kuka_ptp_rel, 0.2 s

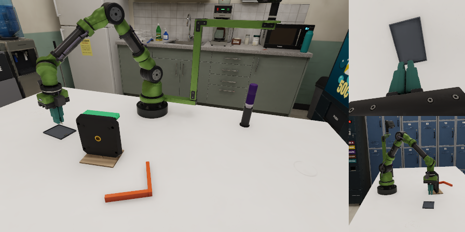R joints 32 29 -6 101 -17 56 -129, 342 -278 81, -1 -9 -100, -98 21 -1, 6. Camera 877 353 468, -86 -22 -47, -26 96 3

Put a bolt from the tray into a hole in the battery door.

PTP_REL {A1 -9.47, A2 -6.68, A3 -2.36, A4 5.09, A5 -8.38, A6 0.00, A7 10.13}
GRIP(5.2)
